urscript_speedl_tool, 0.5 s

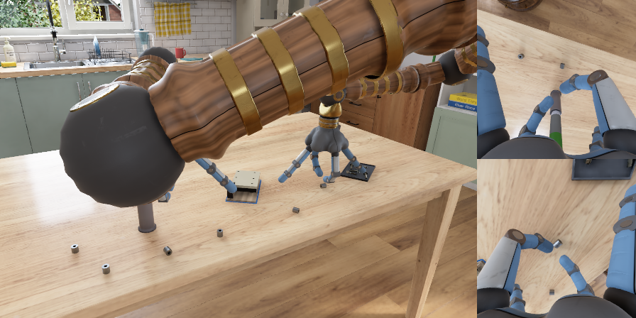R 278 489 1029, 0 100 0, 25 0 -97, 24, tips 0 -22 163, 144 0 159, 0 22 163, -144 0 160. L -160 377 706, 0 100 0, 0 0 -100, 24, tips 0 22 163, 146 0 157, 0 -22 163, -146 0 157. Base. Camera 524, 0 38 93, 100 0 0

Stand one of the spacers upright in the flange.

speedl(in_tool([0.003, 0.001, 0.060, 0.00, 0.00, 0.01]), a=5) # right
rq_move(224) # right
set_thumb([0.000, 0.000, 0.000]) # right
set_index([0.000, 0.000, 0.000]) # right
set_middle([0.000, 0.000, 0.000]) # right
set_ring([0.000, 0.000, 0.000]) # right
speedl(in_tool([0.000, 0.000, 0.000, 0.00, 0.00, 0.00]), a=5) # left
rq_move(224) # left
set_thumb([0.000, 0.000, 0.000]) # left
set_index([0.000, 0.000, 0.000]) # left
set_middle([0.000, 0.000, 0.000]) # left
set_ring([0.000, 0.000, 0.000]) # left
set_base([0.000, 0.000, 0.000])
